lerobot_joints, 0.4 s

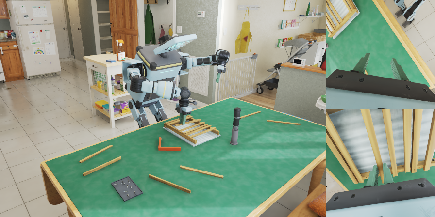R joints 122 33 -101 86 -90 84 146, 576 -204 75, 0 -8 -100, 100 -6 0, 15. L joints 121 72 -71 116 -70 91 -94, 441 304 241, 6 -33 -94, -63 72 -29, 60. Torso joints 359. Base. Camera 1703 -1288 804, -72 59 -37, 63 77 0
{"right_j1.pos": 122.3, "right_j2.pos": 33.1, "right_j3.pos": -101.0, "right_j4.pos": 85.8, "right_j5.pos": -90.4, "right_j6.pos": 83.7, "right_j7.pos": 146.0, "right_grip.pos": 13, "left_j1.pos": 120.6, "left_j2.pos": 71.9, "left_j3.pos": -70.7, "left_j4.pos": 115.7, "left_j5.pos": -70.0, "left_j6.pos": 91.1, "left_j7.pos": -93.6, "left_grip.pos": 55, "t1.pos": 359.0, "forward.pos": 0.0, "left.pos": 0.0, "turn_left.pos": 0.0}

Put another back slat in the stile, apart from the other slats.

{"right_j1.pos": 121.9, "right_j2.pos": 33.2, "right_j3.pos": -101.1, "right_j4.pos": 86.1, "right_j5.pos": -90.8, "right_j6.pos": 83.3, "right_j7.pos": 146.2, "right_grip.pos": 0, "left_j1.pos": 120.6, "left_j2.pos": 71.9, "left_j3.pos": -70.7, "left_j4.pos": 115.7, "left_j5.pos": -70.0, "left_j6.pos": 91.1, "left_j7.pos": -93.6, "left_grip.pos": 55, "t1.pos": 359.0, "forward.pos": 0.0, "left.pos": 0.0, "turn_left.pos": 0.0}
